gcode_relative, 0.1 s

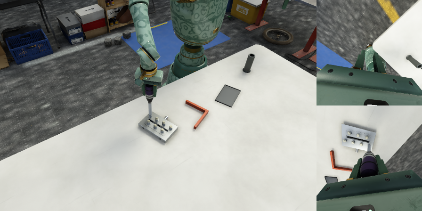R 242 -700 185, -1 0 -100, -87 -50 0, 37. L 399 361 267, 0 0 -100, 30 -95 0, 24. Base. Camera 758 -1227 911, -45 51 -74, 75 66 0

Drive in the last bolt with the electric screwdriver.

T1 G91 G1 X0.0 Y0.0 Z0.0 A0.0 B0.0 C0.0 S27.1
